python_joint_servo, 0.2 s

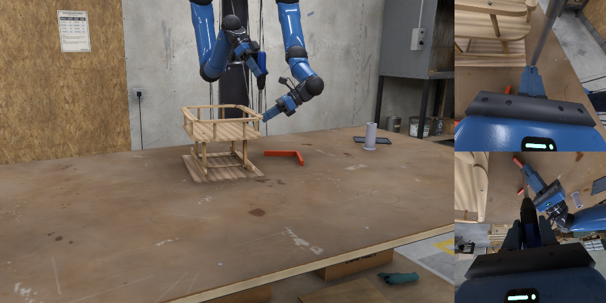R joints -6 17 116 20 -99 -24, 581 -82 307, 48 40 -78, -64 77 0, 36. L joints -10 36 43 58 -84 81, 586 -67 137, -16 -82 -55, -98 19 1, 2. Torso joints 724. Base. Camera 1982 -561 406, -94 23 -26, 24 97 0
right.servo_j([-0.113, 0.292, 2.033, 0.353, -1.728, -0.413])
right.gripper.move(0.036)
left.servo_j([-0.181, 0.631, 0.748, 1.008, -1.468, 1.409])
left.gripper.move(0.002)
torso.move(0.724)
base.move(0.000, 0.000, 0.000)

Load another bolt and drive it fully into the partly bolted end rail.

right.servo_j([-0.113, 0.292, 2.037, 0.354, -1.729, -0.412])
right.gripper.move(0.000)
left.servo_j([-0.181, 0.623, 0.769, 1.007, -1.476, 1.420])
left.gripper.move(0.000)
